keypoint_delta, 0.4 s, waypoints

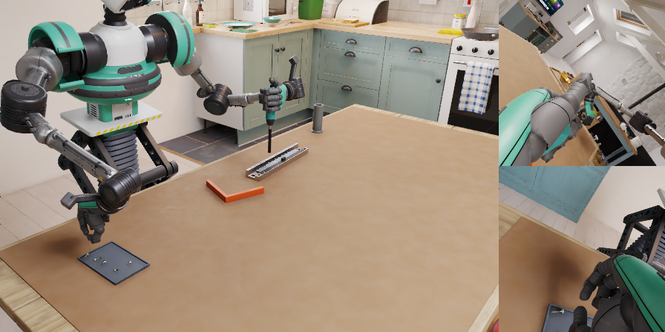R -368 604 932, -18 98 2, -63 -13 77, 1, tips 18 35 106, 19 59 108, 7 43 74, -10 40 66, -22 39 59. L 16 390 1443, -95 -4 -31, -31 2 95, 0, tips 65 -96 79, 22 -46 82, 5 -44 82, -12 -37 78, -29 -51 78. Base. Camera 658, 0 41 91, 100 -1 0

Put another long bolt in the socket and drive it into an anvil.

R506502493489498508499498514t499501500i499499500m500500500r500501499l500500500 L500499500500501500500501500t500500500i500499498m500500497r500499496l500500499
